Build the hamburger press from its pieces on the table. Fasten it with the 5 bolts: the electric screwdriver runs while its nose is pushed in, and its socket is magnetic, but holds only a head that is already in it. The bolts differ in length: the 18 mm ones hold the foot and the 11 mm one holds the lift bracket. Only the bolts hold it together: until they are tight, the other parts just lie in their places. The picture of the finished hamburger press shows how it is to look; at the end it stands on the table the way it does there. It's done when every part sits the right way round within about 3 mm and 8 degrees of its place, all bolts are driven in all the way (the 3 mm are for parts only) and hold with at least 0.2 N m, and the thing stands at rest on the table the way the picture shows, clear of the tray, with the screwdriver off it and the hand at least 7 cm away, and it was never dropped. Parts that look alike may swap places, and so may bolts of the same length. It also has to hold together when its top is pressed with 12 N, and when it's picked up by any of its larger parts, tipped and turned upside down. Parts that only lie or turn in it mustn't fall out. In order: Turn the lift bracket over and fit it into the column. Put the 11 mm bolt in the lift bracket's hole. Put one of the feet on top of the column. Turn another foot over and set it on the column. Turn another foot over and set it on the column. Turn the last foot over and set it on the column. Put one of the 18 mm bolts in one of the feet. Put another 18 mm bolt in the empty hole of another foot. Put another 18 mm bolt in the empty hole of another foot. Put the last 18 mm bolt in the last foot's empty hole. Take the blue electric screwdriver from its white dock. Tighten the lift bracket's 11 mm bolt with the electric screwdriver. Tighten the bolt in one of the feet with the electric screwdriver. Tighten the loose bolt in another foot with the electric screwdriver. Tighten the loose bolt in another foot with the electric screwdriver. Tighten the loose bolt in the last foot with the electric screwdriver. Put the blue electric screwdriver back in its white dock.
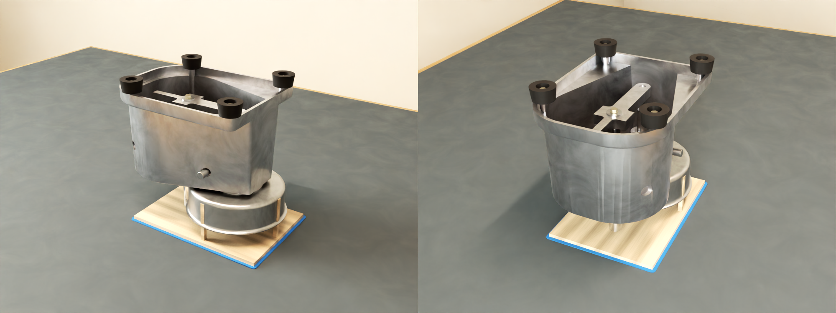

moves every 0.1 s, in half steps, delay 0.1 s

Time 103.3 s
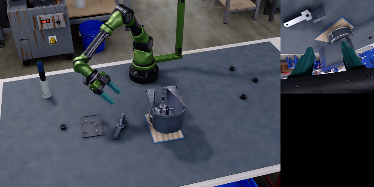C538 R467766576570569482537487592060e478685633

R486588505481488487500e427550486
R502578500482490489500
R514564495485492492500e457540490
R516548494491494494500e466530498
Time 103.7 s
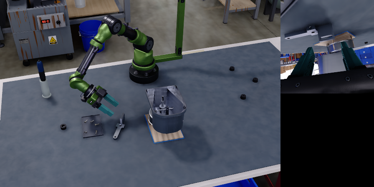C538 R465784576578560479528497596060e463696628

R512530495495498497500
R505514497
hold
R500500500500500500500
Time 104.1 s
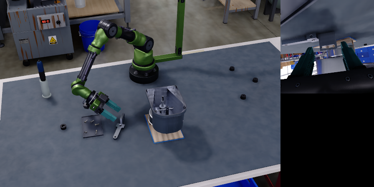C538 R467790575579557479526500597060e458701627

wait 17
R502502500500500500494
R508512500
R515518499
R517514498500500500504
R513510497
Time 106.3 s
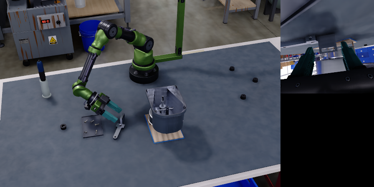C538 R469792575579557479526500597060e458701627

R509508498
R509508498
R509506498
R507504498500500500460
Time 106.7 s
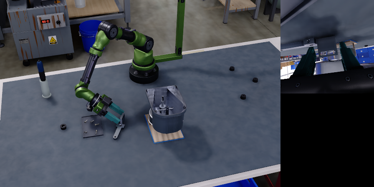C538 R472794575579557479526500597054e459702626

R504502499500500500460
R502502500500500500460
hold
R500500500500500500490
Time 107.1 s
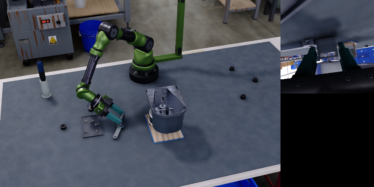C538 R473794575579557479526500597043e459702625

R500500500500500500490
R500500500500500500490
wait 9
Re458502537
hold
hold
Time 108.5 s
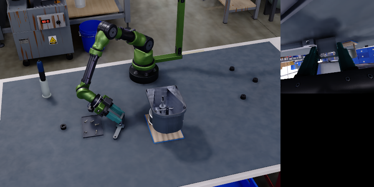C538 R473794575579557479526500597043e456702628

R500500500500500500500
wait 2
R500486500
R500470500e523478499
R500450498e540468495
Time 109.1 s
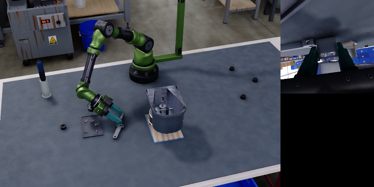C538 R472793575579557479526499597043e454702630

R500434498
R499418498e532458520
R498408500
R498402501e539458524
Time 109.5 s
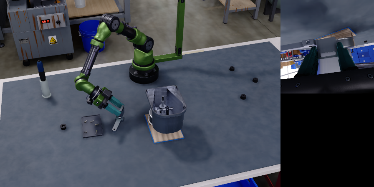C538 R472780575579557479526500596043e462694632

R498402501
R502402499
R504402501
R503402503
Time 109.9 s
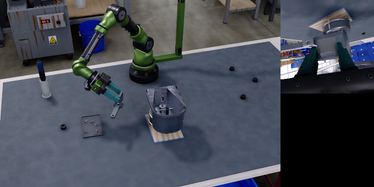C538 R472758575579558479526499596043e470685638

R503402503
R503402503
R502406500
R498416500e514490510
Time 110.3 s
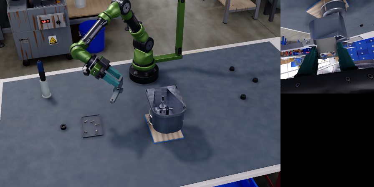C538 R473737576579558479526499596043e475680645

R494428499
R496446499e511498498
R500464500
R502480499
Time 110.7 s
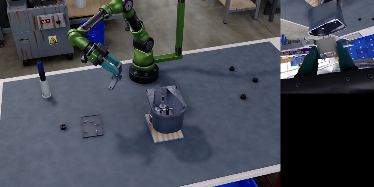C538 R472721576579558479526499596043e477678646

hold
hold
hold
hold
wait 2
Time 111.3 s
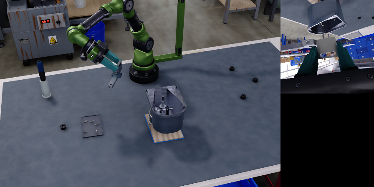C538 R472719575579557479526499597043e478678646

R500500500500502502500
R501500502499504504500
R501502502501508504500
R503502503503512505500
R503504503502514509500
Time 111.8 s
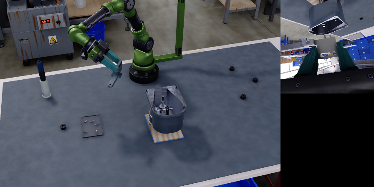C538 R473719576577559476529500596043e479677648

R503504503503518511500
R503504503505522512500
R503504505505526512500
R501504506507532514500
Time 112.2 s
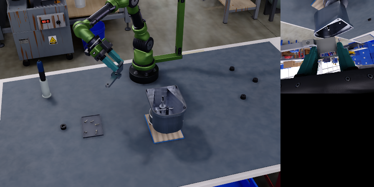C538 R473720576569565468542499591043e485674653

R499504506509536515500
R499504506509538513500
R497504505511540513500
R496502507512542511500
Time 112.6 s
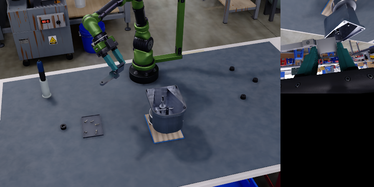C538 R473721577552574457564500576043e492671663

R496500507512542511500
R494500507514542510500
R494500507515542508500
R494500509513544507500
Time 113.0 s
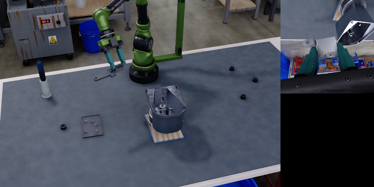C538 R472722579530582451585500552043e498670672

R494500509513544505500
R494498509516544504500
R493498511516544502500
R493496511516544502500
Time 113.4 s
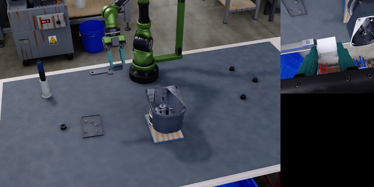C538 R471722581510588454598500521043e501670676

R493496511516546500500
R493496513516550500500
R493496513517554498500
R492494515520558495500
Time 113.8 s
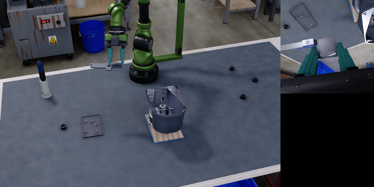C538 R469721583495593464599500486043e502670676

R492492515521560491500
R494490515519562490500
R494488515517562488500
R495488513515558487500
